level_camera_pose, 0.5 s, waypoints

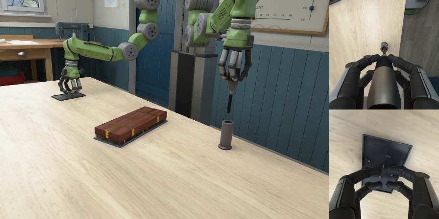R -490 406 1396, -11 99 -6, 88 7 -48, 8, tips 18 -12 130, 18 12 131, -18 12 130, -18 -12 130. L 233 170 867, -1 100 0, 77 1 64, 15, tips 19 15 145, 18 -16 145, -18 -12 144, -18 12 144. Base. Camera 423, 1 32 95, 100 -5 0
R377601599489599494588507452008t500500500i500500500m500500500r500500500 L558543467499600500577501564015t500500500i500500500m500500500r500500500 B500500500

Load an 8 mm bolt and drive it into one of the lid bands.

R377604599488599494584507447008 L558542467499600500577501564000t499481490i502529485m502523489r502477488
